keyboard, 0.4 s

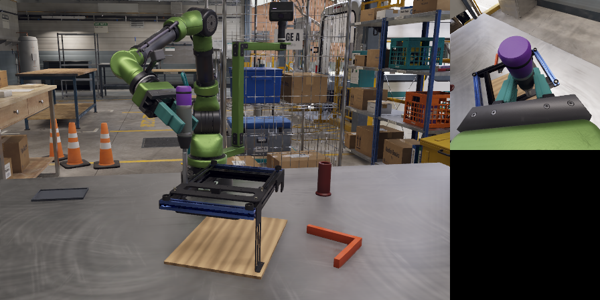R -87 154 919, 68 56 -47, -56 -2 -83, 36. Camera 431, 0 22 97, 100 0 0

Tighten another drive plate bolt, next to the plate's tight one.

> x9
